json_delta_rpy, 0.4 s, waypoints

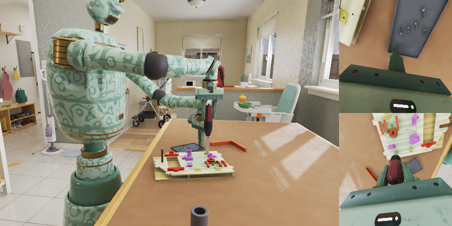R 563 -34 203, 1 -1 -100, -96 -27 -1, 34. L 535 105 29, 0 0 -100, -62 78 0, 0. Base. Camera 536 -992 410, -15 97 -20, 99 15 0

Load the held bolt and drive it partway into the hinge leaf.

{"right": {"position": {"x": -0.2, "y": 0.1, "z": -2.5}, "rotation": {"roll": 0.3, "pitch": 0.0, "yaw": -0.1}, "grip": 0.22}, "left": {"position": {"x": 0.6, "y": 0.1, "z": 0.3}, "rotation": {"roll": -0.4, "pitch": 0.1, "yaw": 0.1}}}
